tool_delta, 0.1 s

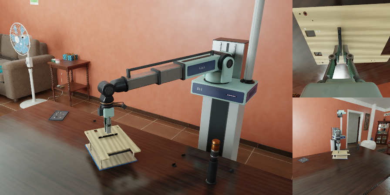R -185 668 1311, 2 100 -1, 45 -2 -89, 10. Base. Camera 792, 1 35 94, 100 -3 0

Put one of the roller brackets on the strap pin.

R499500495
